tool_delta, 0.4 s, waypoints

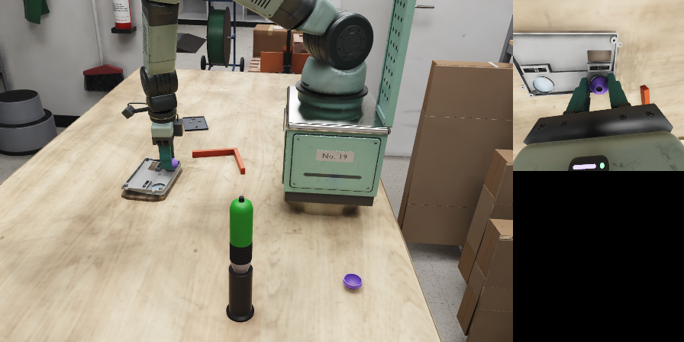R -220 517 1012, 0 99 11, -5 -11 99, 34. Camera 563, 1 47 88, 100 -3 0

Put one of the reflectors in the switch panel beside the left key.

R500500504501500500494
